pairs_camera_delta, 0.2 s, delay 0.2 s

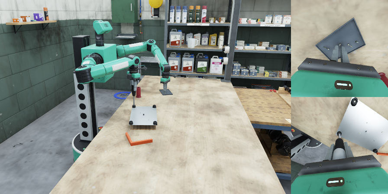R -87 -63 1697, -1 94 35, 57 29 -77, 31. L 186 -69 2191, 0 94 35, -56 29 -78, 9. Base. Camera 720, 0 -94 -35

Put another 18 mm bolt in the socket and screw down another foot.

R: position x=-3 y=+0 z=+2 rotation rx=-0.4 ry=+0.0 rz=-0.1 grip=-10 | L: position x=+0 y=+0 z=+0 grip=+1 | base forward=+0 left=+0 turn_left=+0.0
